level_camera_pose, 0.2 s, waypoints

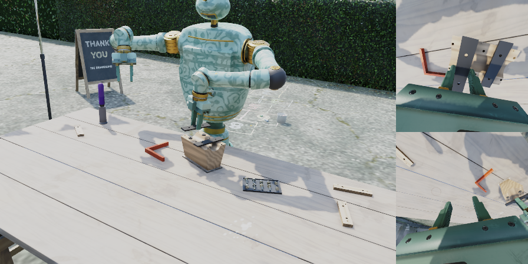R -331 391 1596, 7 92 -38, 99 -1 16, 48. L 14 528 1384, -9 100 4, 57 8 -81, 30. Base. Camera 692, 2 38 93, 100 -4 0
R417598649507592462599499516048 L503632596491600504557508419030 B500500500

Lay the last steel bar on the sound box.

R412596654491594467598514514048 L505636596499600500559501419020
